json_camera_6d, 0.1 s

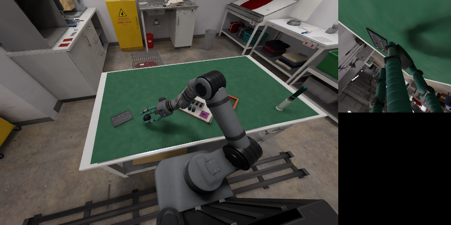R -163 27 784, -83 31 47, 56 52 65, 64. Base. Camera 715, 0 -60 -80
{"arm": {"position": [-0.163, 0.027, 0.784], "rotation": [0.040, -0.795, 0.605, 0.559, 0.520, 0.646], "gripper": 0.064}, "base": [0.000, 0.000, 0.000]}

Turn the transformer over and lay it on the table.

{"arm": {"position": [-0.169, 0.026, 0.787], "rotation": [0.037, -0.796, 0.604, 0.305, 0.585, 0.752], "gripper": 0.056}, "base": [0.000, 0.000, 0.000]}
